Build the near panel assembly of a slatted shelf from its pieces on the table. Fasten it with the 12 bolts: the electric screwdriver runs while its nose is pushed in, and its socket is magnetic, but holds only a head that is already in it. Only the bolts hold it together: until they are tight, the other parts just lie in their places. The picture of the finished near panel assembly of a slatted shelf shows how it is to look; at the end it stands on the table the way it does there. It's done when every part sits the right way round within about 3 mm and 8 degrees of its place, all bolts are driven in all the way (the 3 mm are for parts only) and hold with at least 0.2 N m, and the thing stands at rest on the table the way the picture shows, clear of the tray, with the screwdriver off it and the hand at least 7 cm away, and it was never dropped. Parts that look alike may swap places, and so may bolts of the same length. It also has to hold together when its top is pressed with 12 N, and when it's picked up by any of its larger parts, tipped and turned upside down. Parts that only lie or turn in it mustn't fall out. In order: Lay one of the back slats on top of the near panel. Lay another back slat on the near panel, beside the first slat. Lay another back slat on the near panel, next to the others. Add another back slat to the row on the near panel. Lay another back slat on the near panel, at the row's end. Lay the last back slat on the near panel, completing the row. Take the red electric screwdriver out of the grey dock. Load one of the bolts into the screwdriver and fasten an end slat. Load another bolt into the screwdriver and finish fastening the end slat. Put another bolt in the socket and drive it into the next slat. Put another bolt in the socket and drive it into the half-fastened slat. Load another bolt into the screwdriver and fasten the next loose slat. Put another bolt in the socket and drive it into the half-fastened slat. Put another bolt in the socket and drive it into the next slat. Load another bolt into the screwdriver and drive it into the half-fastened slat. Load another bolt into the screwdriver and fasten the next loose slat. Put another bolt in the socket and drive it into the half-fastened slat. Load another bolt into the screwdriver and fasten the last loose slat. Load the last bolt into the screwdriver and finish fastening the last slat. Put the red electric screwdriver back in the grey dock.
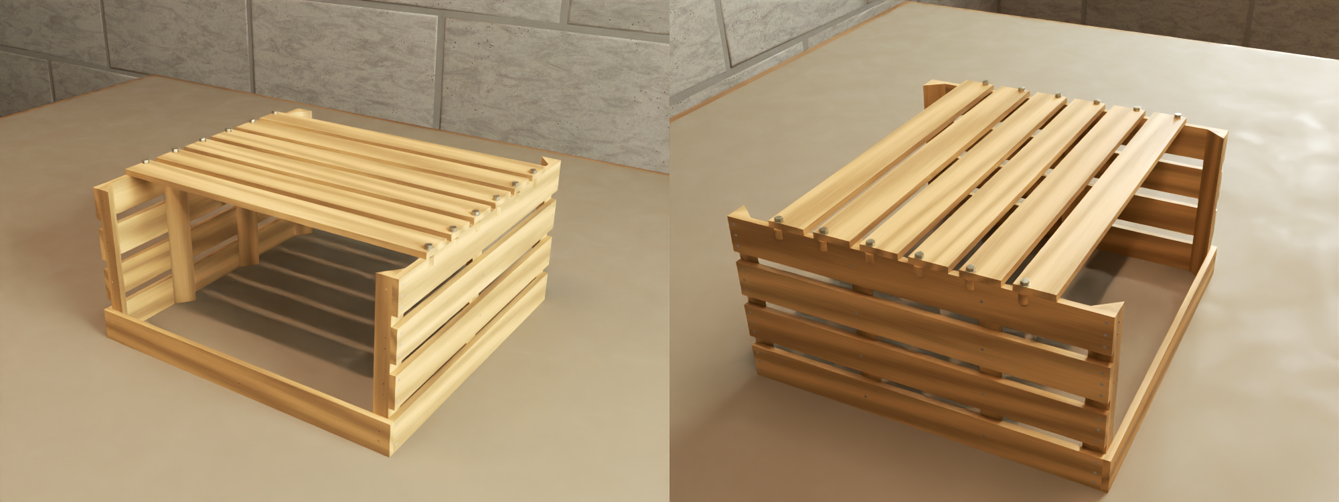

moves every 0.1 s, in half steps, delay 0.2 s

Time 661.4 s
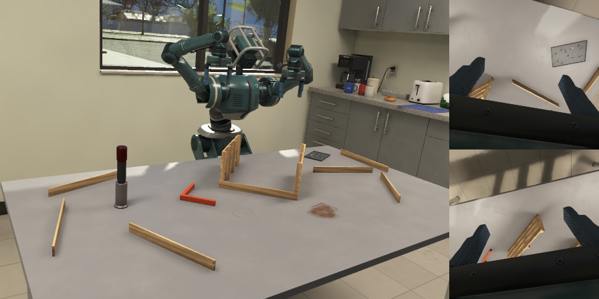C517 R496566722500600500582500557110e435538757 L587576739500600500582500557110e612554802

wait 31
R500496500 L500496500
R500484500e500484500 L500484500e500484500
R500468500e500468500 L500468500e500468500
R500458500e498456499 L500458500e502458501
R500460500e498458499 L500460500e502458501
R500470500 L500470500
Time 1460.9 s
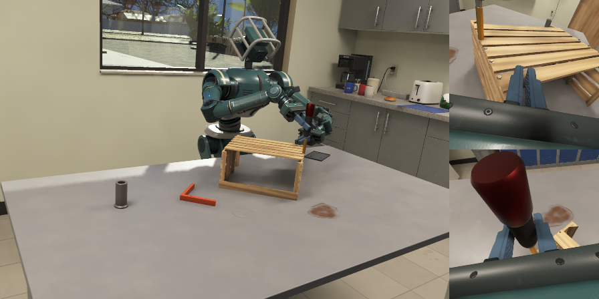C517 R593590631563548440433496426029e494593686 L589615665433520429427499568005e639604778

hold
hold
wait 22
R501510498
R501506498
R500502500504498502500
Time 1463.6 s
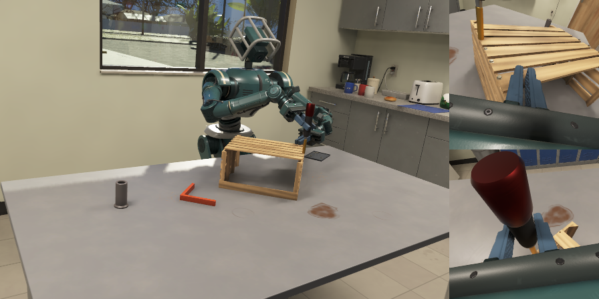C517 R593590630563549439432496427029e494593686 L589615665433520429427499568005e639604778

R500502500502494501500
R501500503502490501500
R502496501502490501500
R502490501
R502480501
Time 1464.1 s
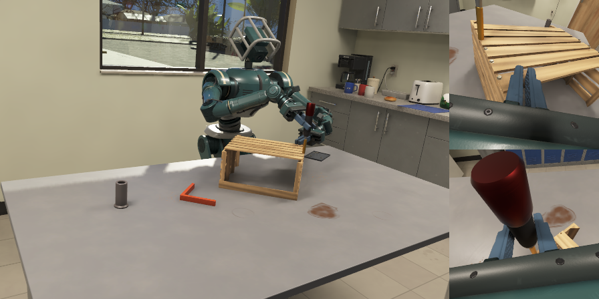C517 R593589630566549443437497423029e493592686 L589615665433520429427499568005e639604778

R501472503e502478496
R500478500
R501486498
hold
hold
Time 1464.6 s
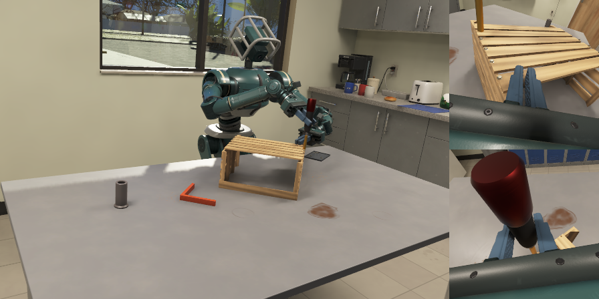C517 R594585631566550444437497422029e494589686 L589615665433520429427499568005e638604778

hold
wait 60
R498498499 L502508501
R497494501 L502506501
R498482504501498503500 L504498502
R501466512 L504486505503500499500
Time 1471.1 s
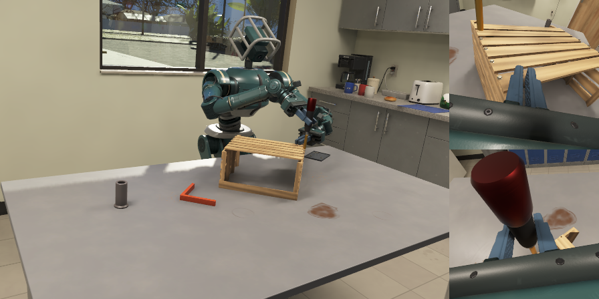C517 R594584631566550444437497422029e494588686 L589615665433520429427499568005e639604778

R503450524502500505500 L511472510501502503503
R502436539503500508500 L521464520502504505500
R502430553502500510500 L535466533504508509500
R505440561503500511500 L545472548506510510500e532492534
R507454566503498511500 L551486562507510508500
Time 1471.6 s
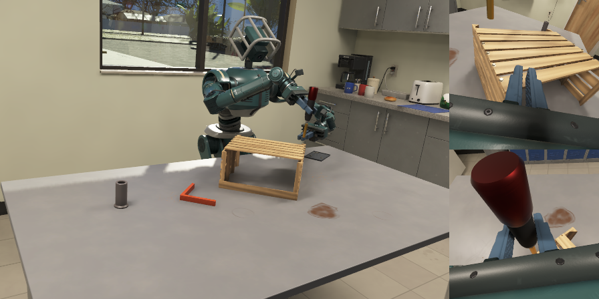C517 R594571638564555445438494422029e497580685 L594608669430519431429495570007e643601781

R506468572504494509500 L552496569509508505500
R504476581505490507500 L549512576518506496500
R507484587506486505500 L548526578527500482500
R511492589506482501500 L547534580536492469500
R509502583507480499500 L544538581544486462500e541404557
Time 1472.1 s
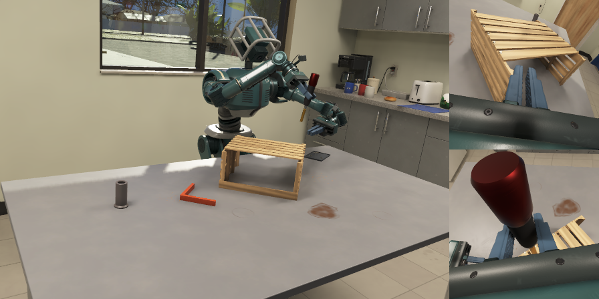C517 R596562659562562452444493418029e501574685 L607609688428530438432486572007e654596796

R507510580507480499500 L541538579550482458500
R507518584505478498500 L540540576550482458500
R507524587505478496500 L539542578551480461500
R509530583504476493500 L534544583553478462500
R510536581503474490500 L532544588555474463500
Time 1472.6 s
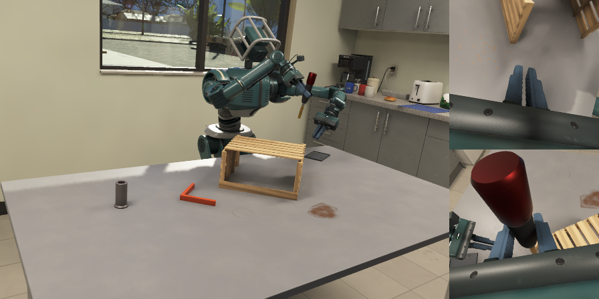C517 R598566681571563468460498408029e501577685 L618619709456576452417485553007e660573808

R509542579499474488500 L530546587557472464500
R508542573497474487500 L525548587558470469500
R505542565497472485500 L518550588558468474500
R504536554496476487500 L512548591558466478500e486482466
R502528535497482489500 L506544590556462482500
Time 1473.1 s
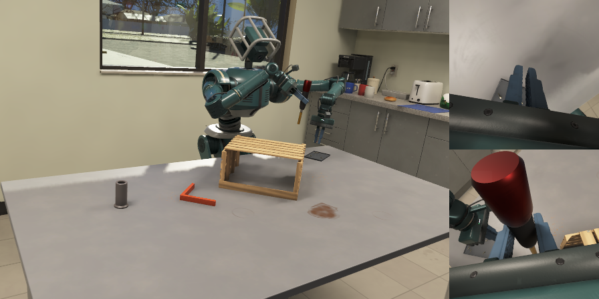C517 R600577702583554486484500401029e497590686 L626631733491599492403493522007e659563805

R502518519498490495500 L499538585555460490500
R501508507499496497500 L494536573550460494500
R502502501 L490530560545462500500
L488524550537464503500
R500500500 L492518538528472503500
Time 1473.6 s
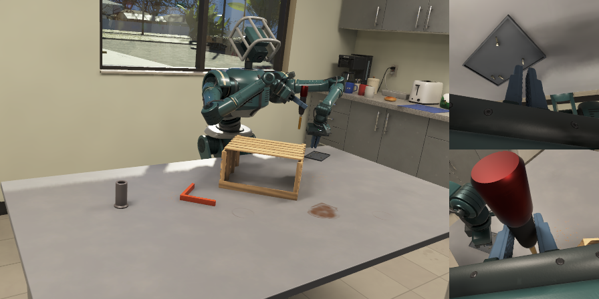C517 R600581706587549493492499400029e495595687 L626641753494593536401500484007e657564798

L494510524517484502500
L496504512508492502500
hold
hold
hold
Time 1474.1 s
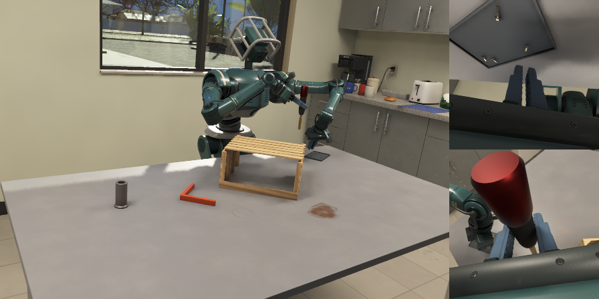C517 R600581706587549493492499400029e495595687 L625644759486587548405501470007e657567797

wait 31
L500500500498500499504
L501502498490500497500
L502506496480498494500
L505512494465498489500
L508518493454498485500e517486560
L506522492447498484500
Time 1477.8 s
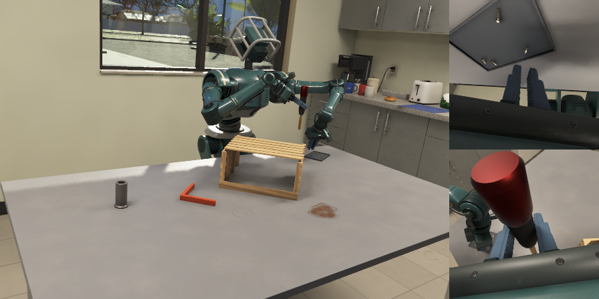C517 R600581706587549493492499400029e495596687 L625645759489592539405501469011e659566803

L505520491452498484500
L502520492467500490500
L501518494484500496500
L501516498
L500510500498500499500
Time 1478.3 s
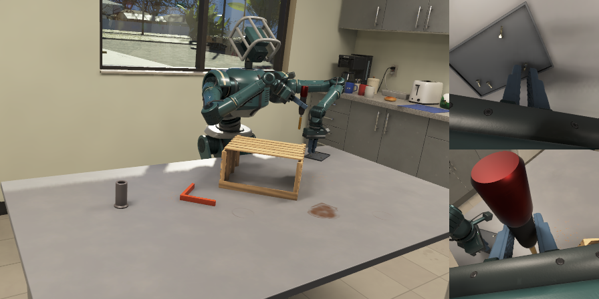C517 R600581706587549493492499400029e495595687 L626650757500600501405501468011e661567815

L500508500
L499506502
hold
L500502500
hold
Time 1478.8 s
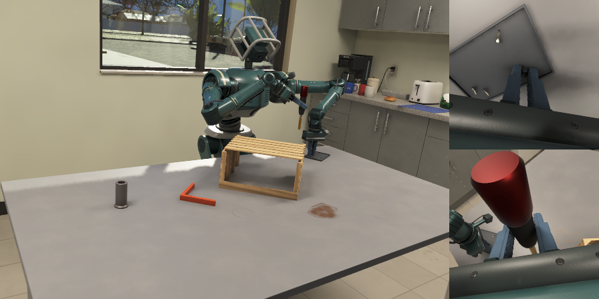C517 R600581706587549493492499400029e495595687 L626653757501600500405501468011e661568815

L500500500500500500496
hold
hold
L500500500500500500497
hold
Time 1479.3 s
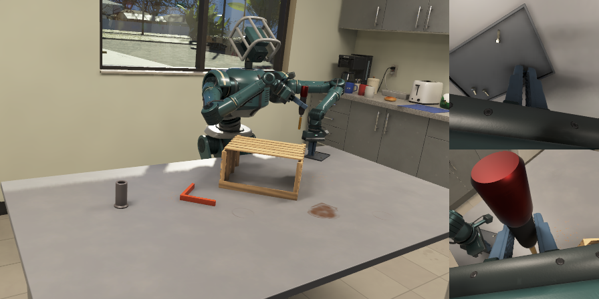C517 R600581706587549493492499400029e495595687 L626653757501600500405501468006e661568815

hold
L500500500500500500507
hold
hold
hold
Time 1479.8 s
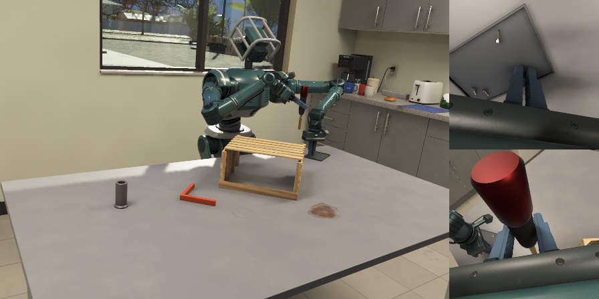C517 R600581706587549493492499400029e495595687 L626653757501600500405501468006e661568815

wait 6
L500498500
L500494500
L504488497
L509488496
L511496497
L508506497
L505510498
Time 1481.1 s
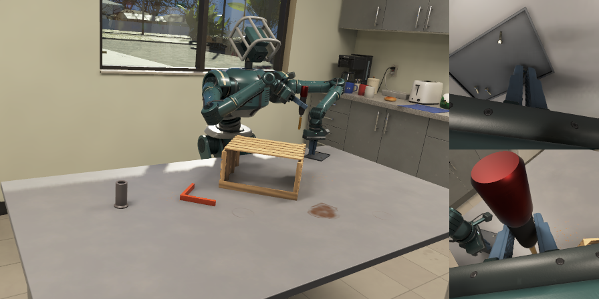C517 R600581706587549493492499400029e495595687 L627651756501600500405501468006e661567816

L504510497
hold
L502502501
hold
hold
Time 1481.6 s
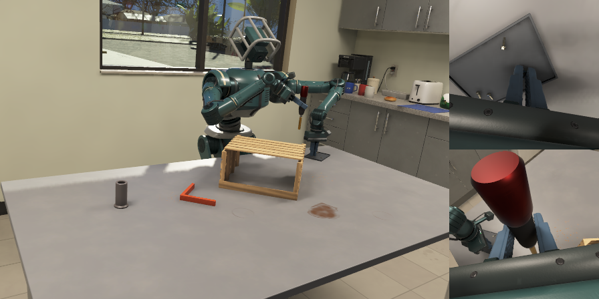C517 R600581706587549493492499400029e495595687 L629653755501600500405501468006e662568815

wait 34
L500500500500500500514
L500500500500500500505
hold
hold
hold
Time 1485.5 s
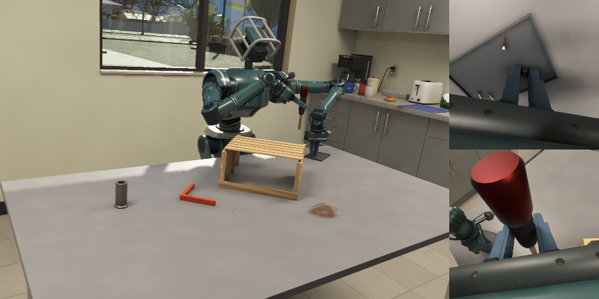C517 R600581706587549493492499400029e495595687 L629653756501600500405501468013e662568815

L499498502
L499496502
L499488502
L499482502500500500503
L498478504
L499476506500500500497
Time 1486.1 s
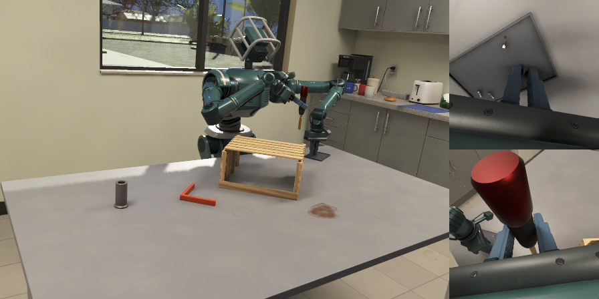C517 R601581706587549493492499400029e495595687 L628651756501600500405501468011e662567816

L498478508
L497480510
L497484510
L498488508
L497494505
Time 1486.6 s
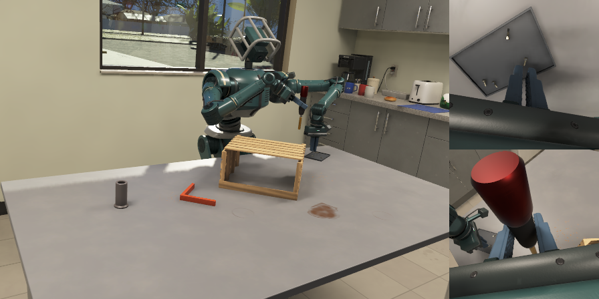C517 R600581706587549493492499400029e495595687 L628646758501600500405501468007e662565820

hold
hold
hold
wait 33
L498506499e498496495
L499516497
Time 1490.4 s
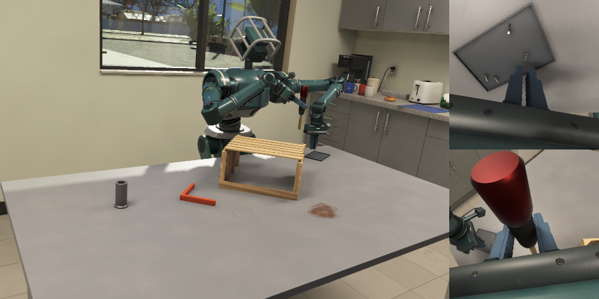C517 R600581706587549493492499400029e495595687 L628645759501600500405501468007e662565820

L501526498
L500532500
L500530500
L501524498
L501518498
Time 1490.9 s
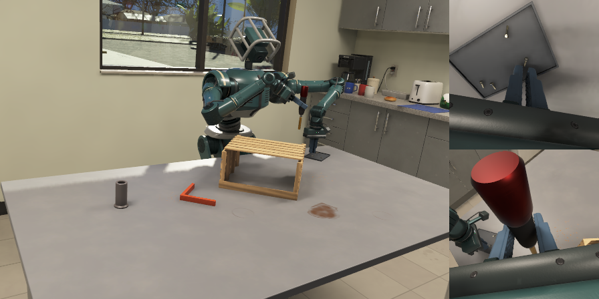C517 R600581706587549493492499400029e495596687 L628651758501600500405501468007e662567818

L501512498
L500508500
hold
L498502499
hold
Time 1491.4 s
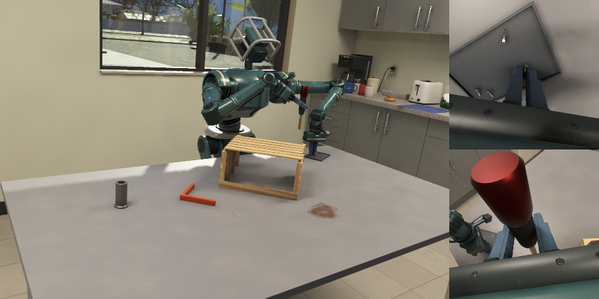C517 R600581706587549493492499400029e495596687 L628654758501600500405501468007e662568817

hold
L500502500500502500493
hold
L500502500500500500500
hold
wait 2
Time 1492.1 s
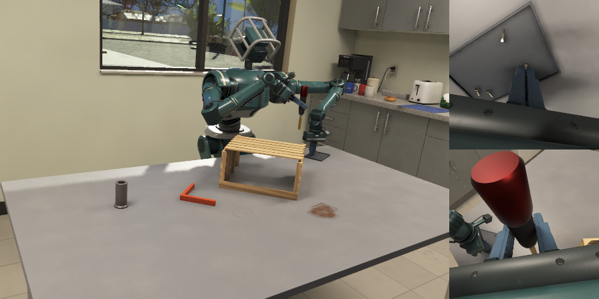C517 R600581706587549493492499400029e495596687 L627654758501600500405501469001e662568816

hold
hold
hold
hold
hold
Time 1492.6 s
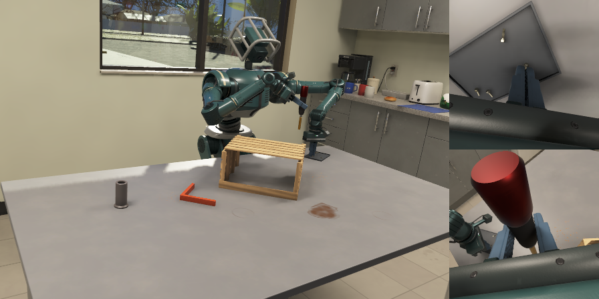C517 R600581706587549493492499400029e495596687 L628654758501600500405501469002e662568816

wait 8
L502500501
L503498499
L504488497
L505474491496502500500
L506458479490506502500
L507446465487508503500e499476511
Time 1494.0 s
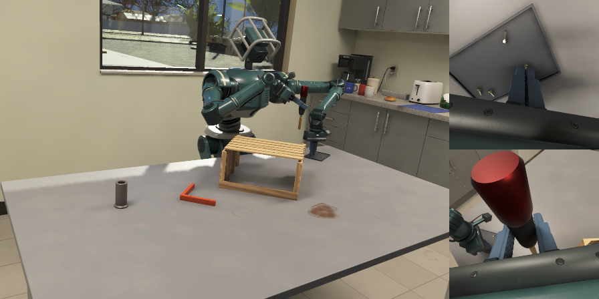C517 R600581706587549493492499400029e495596687 L628651757501600499405500469002e662568818

L507436447480510503500
L504432435475514505500
L502436425471518508500
L497444418466522510500
L492454415461524511500
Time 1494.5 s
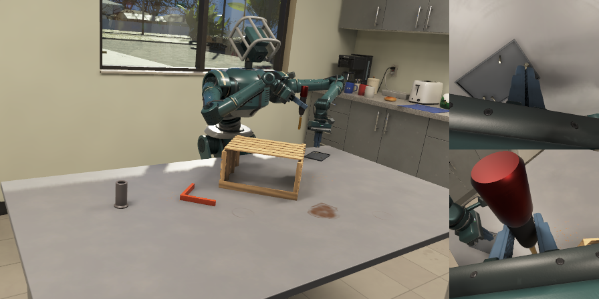C517 R600581706587549493492499400029e495595687 L630635743495598480402491481002e661563820

L486464417458526512500
L476474423454528515500
L469482428451530518500e504530502
L462486438448532518500
L452486449446534517500
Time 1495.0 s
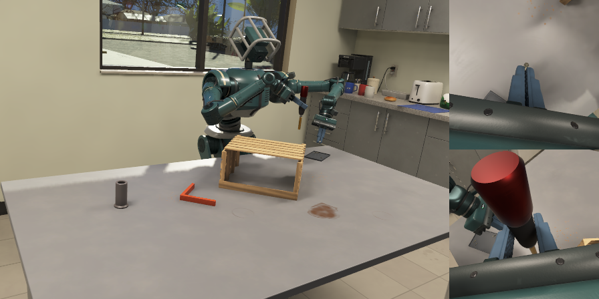C517 R600581706587549493492499400029e495595687 L625626721474582448403478513002e662568819

L446488461445534515500
L442488473445534515500
L442484482446534513500
L443480489447534511500
L444478492451532509500
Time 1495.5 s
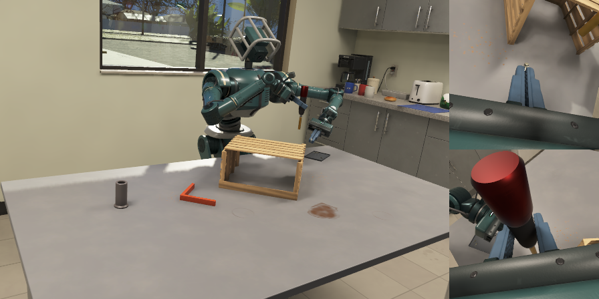C517 R600581706587549493492499400029e495595687 L611623711445545430417481553002e662586821

L447476493457530505500
L455476491470522502500
L465480489483512503500
L476484490492506503500
L485488490
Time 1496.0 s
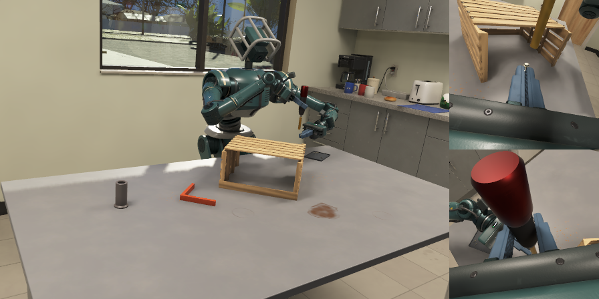C517 R600581706587549493492499400029e495595687 L599617708428519433432498573002e657604817

hold
L498496499
hold
hold
hold
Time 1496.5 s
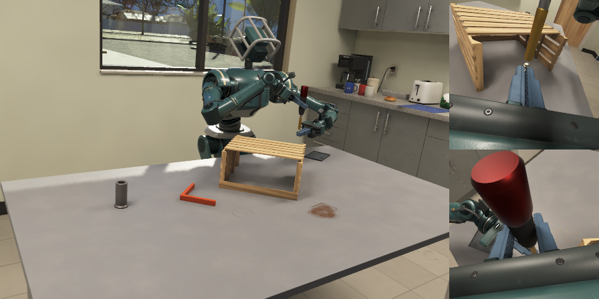C517 R600581706587549493492499400029e495595687 L597615707427518434433499574002e657605816

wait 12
L498496499
L497492496
L497490496
L500492500
L502494501
L504494502
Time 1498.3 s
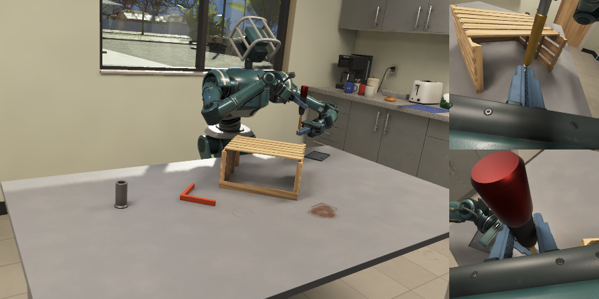C517 R600581706587549493492499400029e495595687 L596613707427518434433499574002e657604815

L504494502
hold
L502496501
hold
hold
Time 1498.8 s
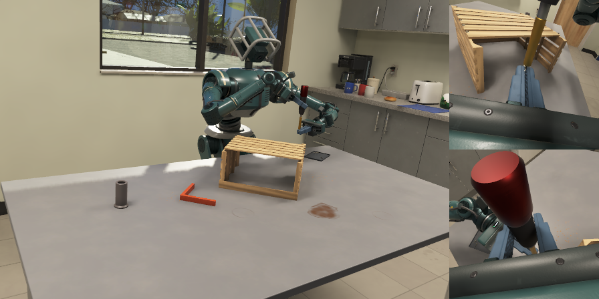C517 R601581706587548493492499400029e495595687 L597613707427518434433499574002e657603815

R499502502499498502500 L500500500500502500500
R501502503500492500500 L500500500500506500500
R501500503502486501500 L500498500500512500500
R501498503502480501500 L500498500500520500500
R502498505500474500500 L501496498497526501500
R499500506500468500500 L500498500499532502500
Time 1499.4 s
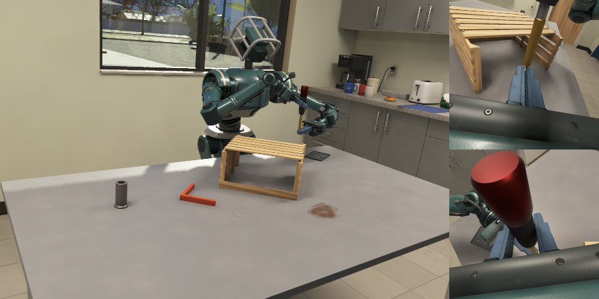C517 R601581707587549501502499400029e494596687 L597613707422519441440499580002e656604813

R499498506502466501500 L500498500500534500500
R497498505502466501500 L498498499500534500500
R497500505502466501500 L500498500500534500500
R497500505502464501500 L500500500499534502500
R497502505500466500500 L500500500500532500500
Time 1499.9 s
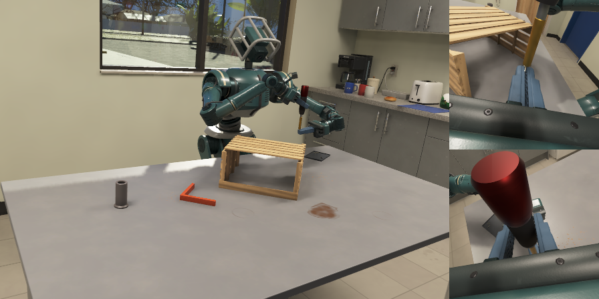C517 R601581708583549527532498405029e494597687 L597613707407519468467499594002e652605799

R497500505500470500500 L500500500500530500500
R495498504500474500500 L499500502500526500500
R498496504500480500500 L499500502500518500500
hold
R500496500500502500500 L500500500500498500500
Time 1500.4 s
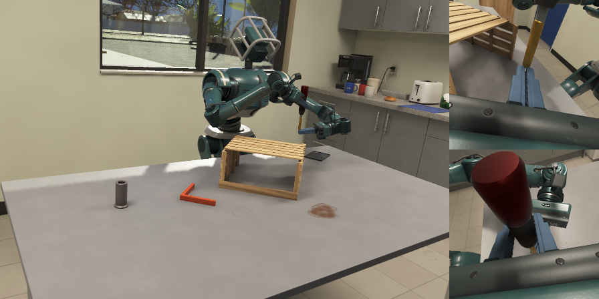C517 R600581709573549548556498417029e499597688 L597612707402518492492499600001e646603786

R500496500500512500500 L500502500500490500500
R501498498500520500500 L500502500500480500500
R501498498500526500500 L502502501500474500500
R502498496500532500500 L501500498501468498500e527504557
R502498496500534500500 L501500498501466498500
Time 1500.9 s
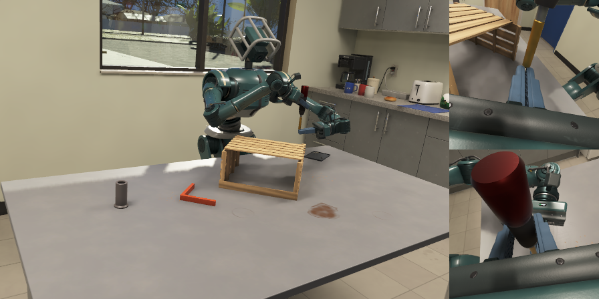C517 R600581709578549538545498411029e496597688 L597612707403518481480499598001e649604793

R499498497502534501500 L500500500500466500500
R499498497502534501500 L500500500500464500500
R500498496502534501500 L500500500500464500500
R500498496502534501500 L500500500500466500500
R500498496500530500500 L501500498500470500500
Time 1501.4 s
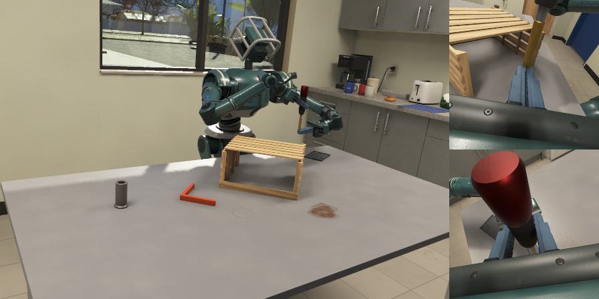C517 R601581708586549512515498401029e492595687 L597612707415518451450499587002e655605808

R499498497500524500500 L501500498500476500500
R499498497500518500500 L500500500500482500500
R499498497503512499500 L500500500499488502500
hold
hold
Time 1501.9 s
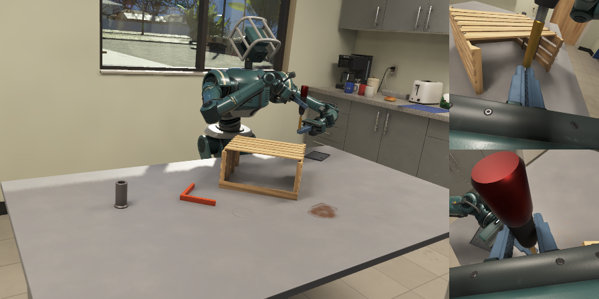C517 R601581707587549495495498400029e493594687 L597612707426518435434499575002e657604815

R497498501500500500500
hold
hold
R500500500
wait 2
L500500500501500498515
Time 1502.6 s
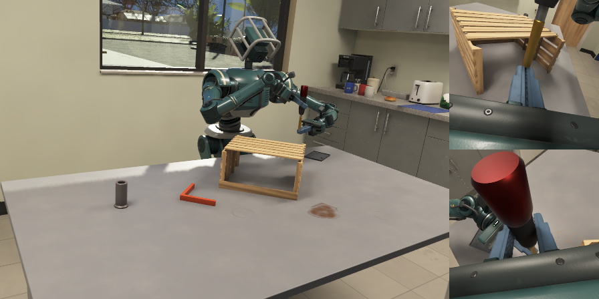C517 R601581707587549494494499400029e493594687 L597612707426517435434499575001e657604815

L500500500501500498506
L498500499
hold
L500500500
hold
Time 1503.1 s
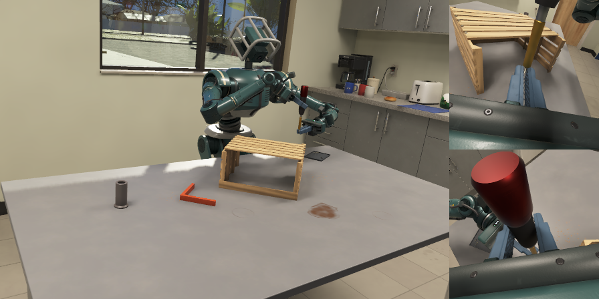C517 R601581707587549494494499400029e493594687 L597612707426518435434499575004e657604815

hold
L500502500
L500506500
L502512501
L502518501
L499520502
L499514502
